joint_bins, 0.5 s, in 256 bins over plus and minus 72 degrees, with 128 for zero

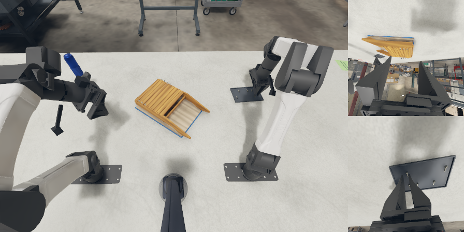R joints -17 37 77 64 89 -23, 435 -429 785, 5 1 -100, -10 99 0, 14. L joints -5 -37 121 68 59 -47, 247 256 940, 45 -48 -75, 75 66 3, 70. Camera -90 -1 1392, 55 -1 -84, -2 -100 0

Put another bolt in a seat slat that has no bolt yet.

128 128 128 128 128 132 47 128 128 128 128 128 128 238
